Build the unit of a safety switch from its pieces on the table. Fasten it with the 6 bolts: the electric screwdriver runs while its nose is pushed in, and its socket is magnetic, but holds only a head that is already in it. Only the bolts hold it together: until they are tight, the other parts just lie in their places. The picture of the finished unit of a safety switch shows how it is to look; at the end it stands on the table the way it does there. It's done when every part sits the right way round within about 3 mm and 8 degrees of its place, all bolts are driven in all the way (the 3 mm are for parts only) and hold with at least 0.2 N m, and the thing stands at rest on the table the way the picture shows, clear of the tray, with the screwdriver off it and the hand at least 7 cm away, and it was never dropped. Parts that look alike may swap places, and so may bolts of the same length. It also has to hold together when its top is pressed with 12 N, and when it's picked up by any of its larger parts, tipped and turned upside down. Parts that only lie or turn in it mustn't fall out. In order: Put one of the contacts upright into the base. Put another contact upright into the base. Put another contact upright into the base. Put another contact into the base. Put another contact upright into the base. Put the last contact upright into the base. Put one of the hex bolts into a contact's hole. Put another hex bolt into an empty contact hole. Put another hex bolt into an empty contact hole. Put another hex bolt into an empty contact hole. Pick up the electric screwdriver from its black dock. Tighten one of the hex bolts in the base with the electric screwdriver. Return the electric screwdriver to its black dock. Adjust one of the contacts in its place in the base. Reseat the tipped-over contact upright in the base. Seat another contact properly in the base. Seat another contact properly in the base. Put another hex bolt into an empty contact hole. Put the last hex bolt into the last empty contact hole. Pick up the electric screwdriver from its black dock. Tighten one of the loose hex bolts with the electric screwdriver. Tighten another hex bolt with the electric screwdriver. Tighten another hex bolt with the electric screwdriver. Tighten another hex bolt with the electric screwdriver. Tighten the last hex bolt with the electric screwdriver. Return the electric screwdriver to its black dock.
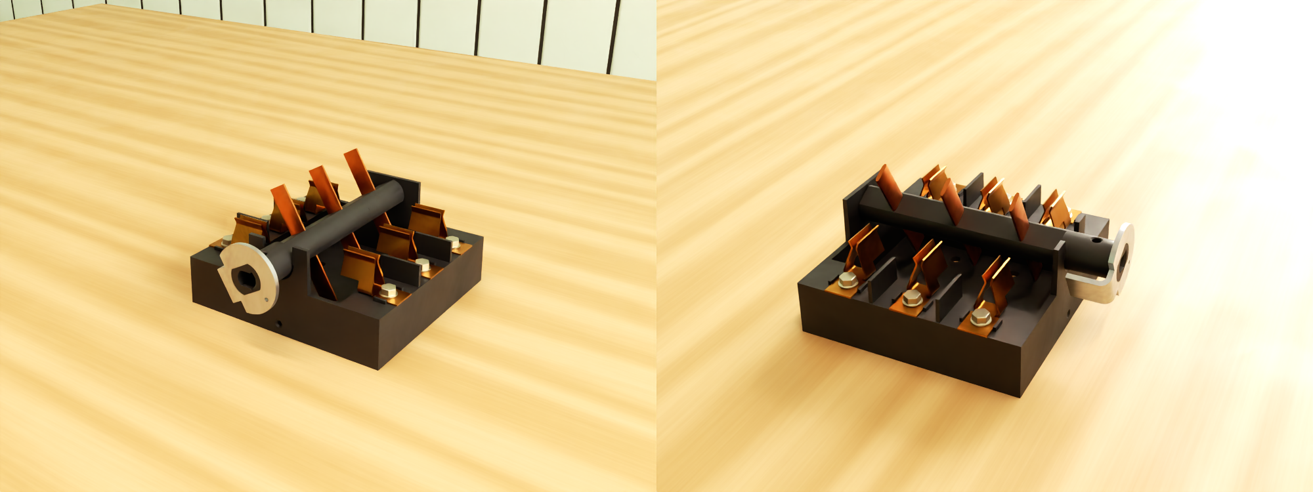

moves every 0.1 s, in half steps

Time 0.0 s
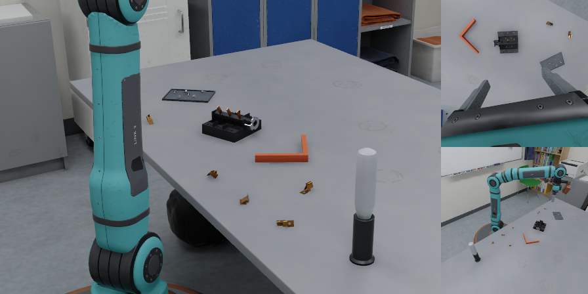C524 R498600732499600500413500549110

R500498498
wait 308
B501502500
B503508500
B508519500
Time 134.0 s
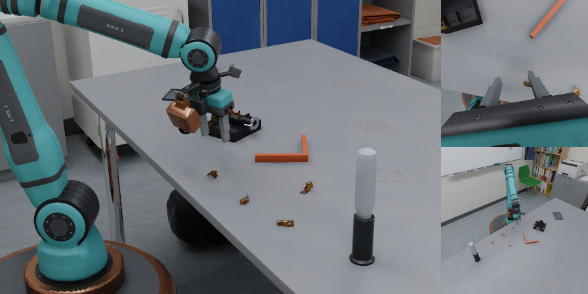C524 R485671656511598516577502437059

R489528404503500495500
R490530426
R493528448
R496520468
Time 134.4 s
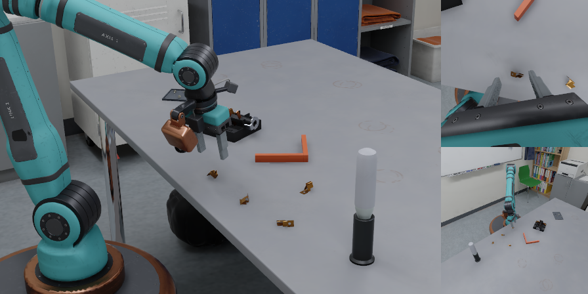C524 R484675645512598517578501437059

R498510484
R499504494500500498504
hold
R498498499500500500497
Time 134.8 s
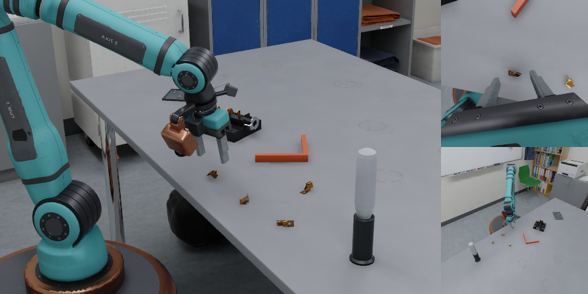C524 R484677643513598517578500437062

hold
hold
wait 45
R500496498500498500500
R500494498501496498496
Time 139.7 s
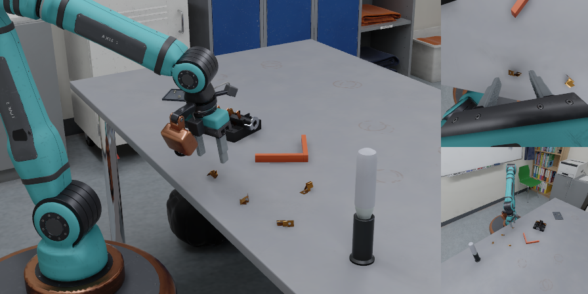C524 R484677643513598517577501437060

R500492498503484497500
R500490498505472497492
R501494496509456496500
R502500493511442493493
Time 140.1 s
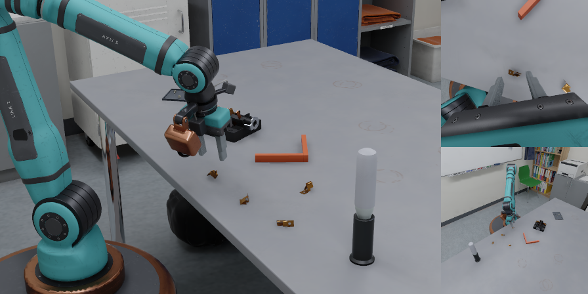C524 R484676643512597520584501446048

R504506491515432494500
R503510489515426494492
R503512489518424498500
R502512491518424498493
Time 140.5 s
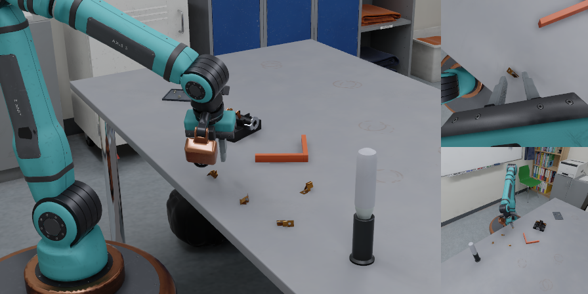C524 R485677642503594533599501489033

R504510493516424500500
R504512493517424502494
R502512493515428504500
R502510491514436505500
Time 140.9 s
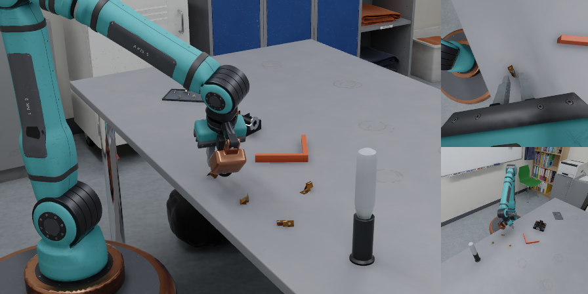C524 R486679641486590540594500533020

R501508494510452506500
R501504496507466504500
R500502498505480503500
R498500499502490500503
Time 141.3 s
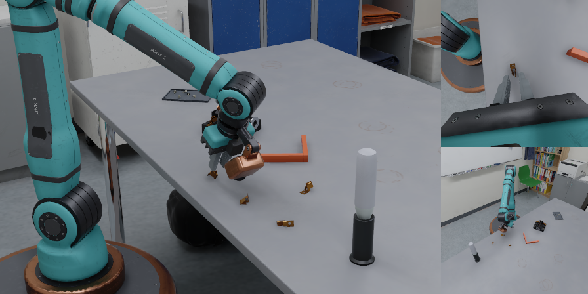C524 R486681640474588540584500554020

hold
R498498499500500500495
hold
R498498500
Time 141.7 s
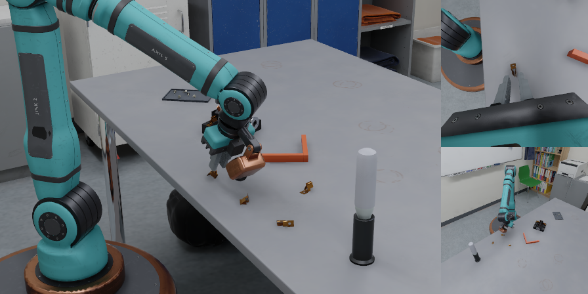C524 R486681640473588540583500556018

hold
hold
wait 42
R498500499
R498506499
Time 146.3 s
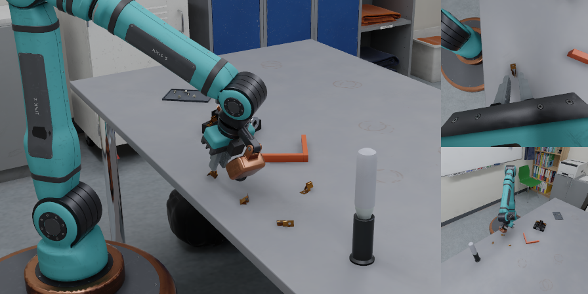C524 R486681640473588540583500556018

R498514499
R498528500500498500500
R498534500
R498530500
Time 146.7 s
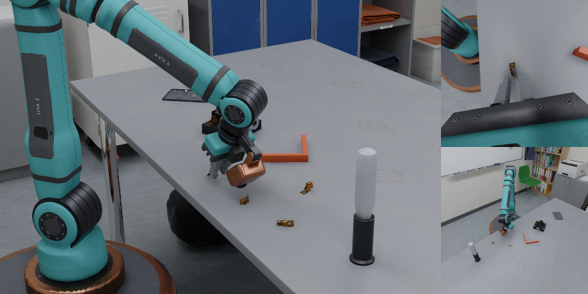C524 R486686640473588539582500557018

R498518499
R498508499500500498500
hold
hold
R498498500500500500497
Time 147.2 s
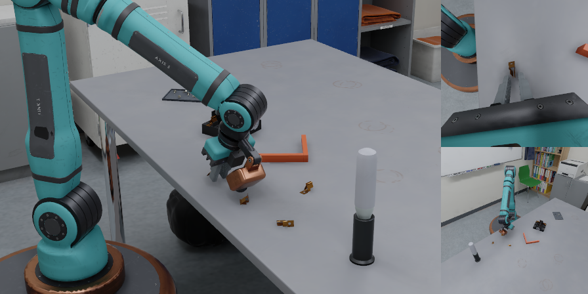C524 R486688640473588539582500557018

R498498500500500500496
R498498500500500500508
hold
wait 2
R498498499500500500497
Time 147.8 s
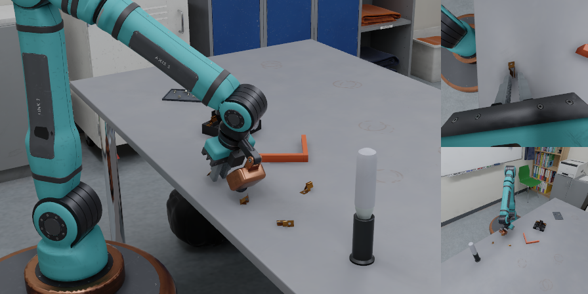C524 R486688640473588539582500557016

hold
R498498499500500500497
hold
R498498500500500500497
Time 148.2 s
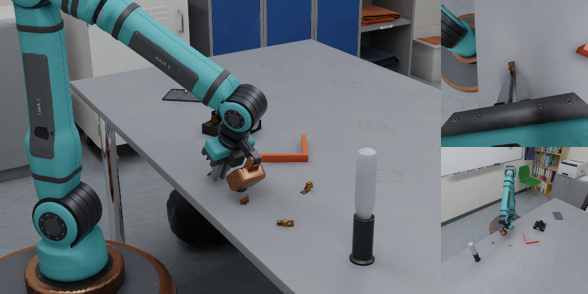C524 R486688640473588539582500557009

hold
hold
hold
R498498499
R498498499500500498496
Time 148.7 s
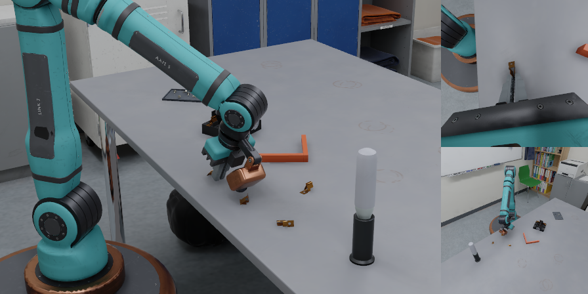C524 R486688640473588539582500557005

hold
hold
R498498499500500500508
hold
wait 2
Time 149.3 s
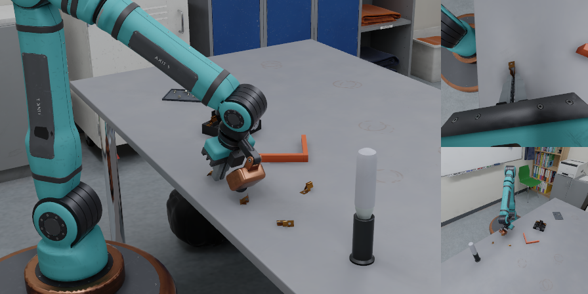C524 R486688640473588539582500557004

hold
hold
hold
hold
hold
R498498500500500500508
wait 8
R498492500
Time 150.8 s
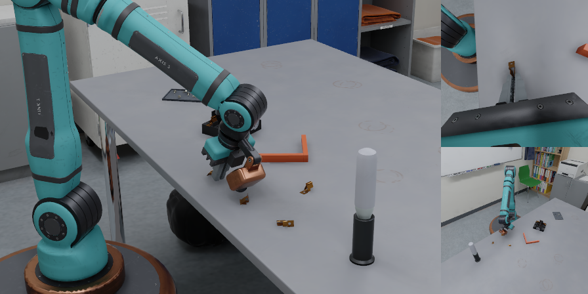C524 R486688640473588539582500557005

R499484502500500498500
R495472512492502494500
R491462523483506488500
R483456541471510480500
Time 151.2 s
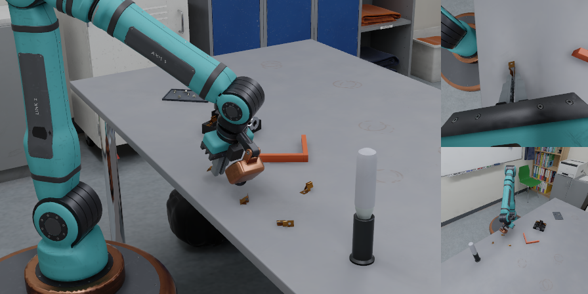C524 R485684642476590536583500556005

R481456556458514473500
R479462565454516470500
R479470565452516471500
R480478561455514474500
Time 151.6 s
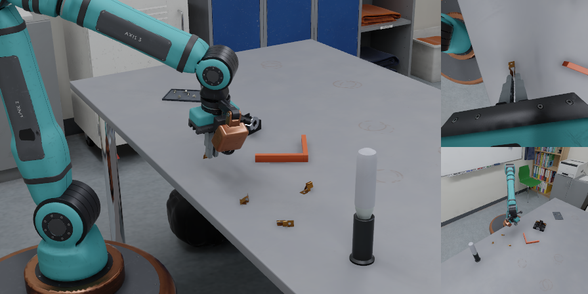C524 R482678652493599512588501548005

R483482558457512477500
R485486555460512479500
R487488555462512480500
R486488553462512480500
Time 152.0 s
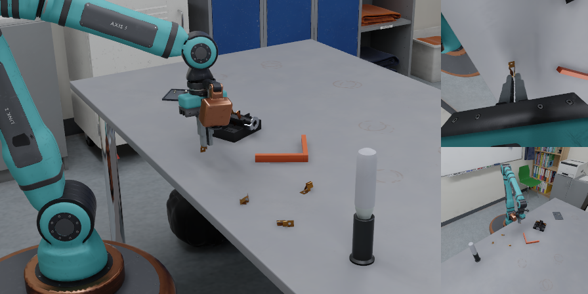C524 R479676662505599486591501541005

R486488553461512483500
R484488553461512485500
R486490553459512485500
R484492553457514484500
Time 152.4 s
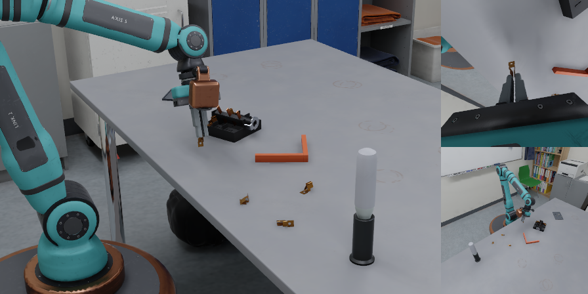C524 R477674671513592462594501535005

R485492555453514485500
R484496560449516484500
R483498566443518485500
R481508566441518486500
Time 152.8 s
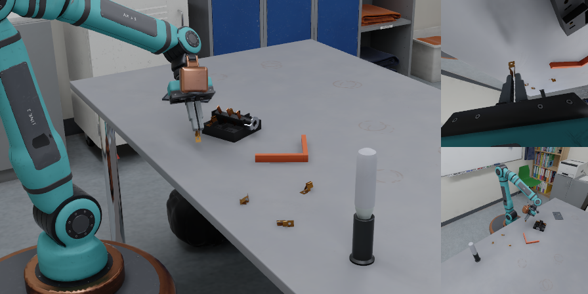C524 R474673681517574435596500526005

R482516560448516488500
R484526545461512493500
R488530528475508498500
R493530514
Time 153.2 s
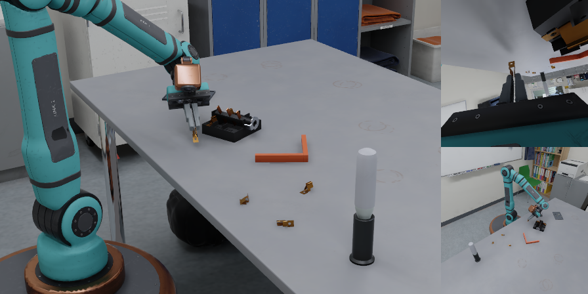C524 R471677690516554417598500519005

R496526507494502501500
R497520505498502500500
R496516507
R496512509
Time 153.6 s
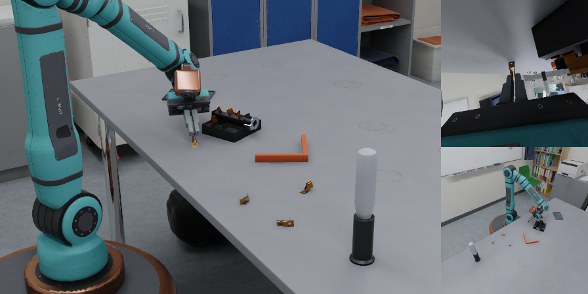C524 R471681691515551416598501518005

R495512512
R497512511
R496514509
R498512509
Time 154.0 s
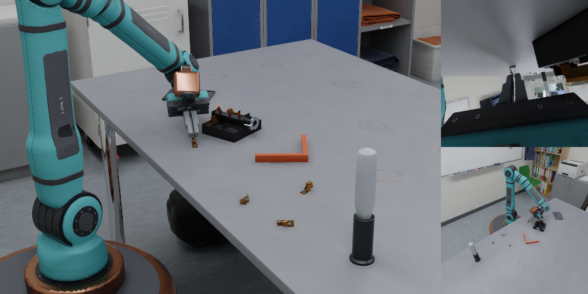C524 R470683693515551415598501518005

R498512507
R497510505
R497508503
hold
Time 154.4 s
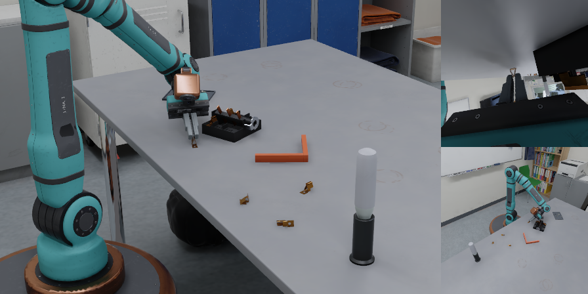C524 R470685695515551416598501518005

hold
hold
hold
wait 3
R498500499502500500515
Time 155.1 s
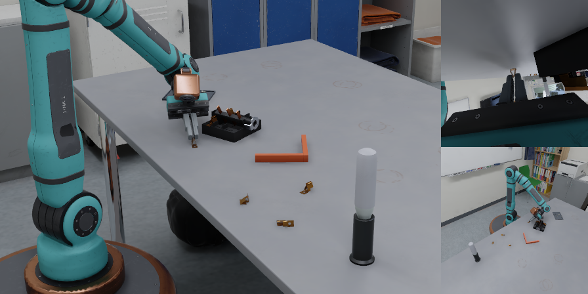C524 R470685695515551415598501518005

R498500499502500500511
hold
hold
hold
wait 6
